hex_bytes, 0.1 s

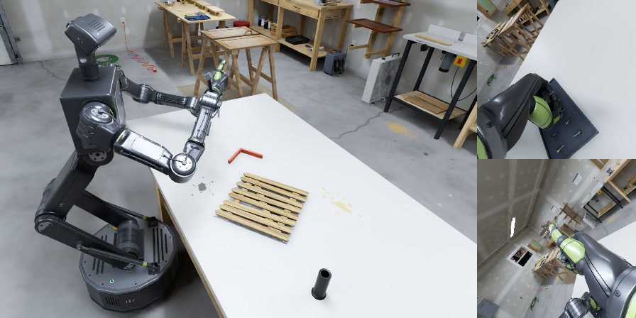R -97 506 1335, -48 -10 87, 87 -11 47, 0, tips 68 93 79, 22 40 73, 5 35 65, -12 32 63, -28 42 72. L -160 945 1593, 4 100 -1, -28 0 -96, 0, tips 18 -40 105, 19 -53 106, 7 -44 72, -9 -40 64, -21 -39 57. Base. Camera 942, 2 59 81, 100 -4 0

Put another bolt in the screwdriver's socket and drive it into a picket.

800800800800800800FF6800800800800800800800800800800800800800800800800800800800800800FFF8008008008008008008017FF7E88008007EF800800800800800800
